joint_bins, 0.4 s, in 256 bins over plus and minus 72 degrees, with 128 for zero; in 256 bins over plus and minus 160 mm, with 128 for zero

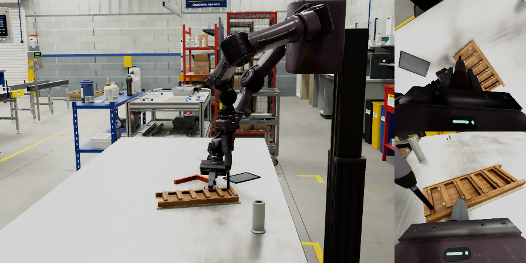R joints 41 8 -114 38 8 34 -130, 437 73 800, 8 85 -51, 100 -9 1, 0. L joints 73 27 -107 101 -70 -18 -47, 366 84 956, -3 2 -100, 50 87 0, 35. Torso joints 928. Base. Camera 343 1708 1336, 9 -98 -19, -100 -9 -1

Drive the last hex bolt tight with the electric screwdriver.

128 128 128 128 128 128 128 0 128 128 128 128 128 128 128 0 128 128 128 128
